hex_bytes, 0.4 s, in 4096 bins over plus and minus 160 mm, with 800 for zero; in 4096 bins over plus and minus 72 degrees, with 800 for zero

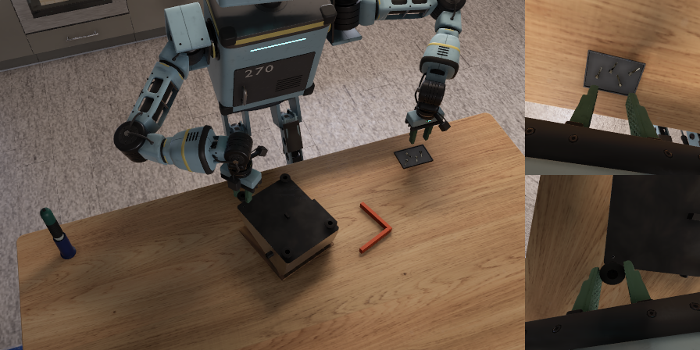R -91 1361 996, 0 100 0, 84 0 -54, 32. L 493 1440 1283, 0 100 0, -95 0 -30, 40. Base. Camera 2300, -2 79 62, 100 2 0

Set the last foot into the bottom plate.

80A804980800800800FFF800800800800800800A29800800800
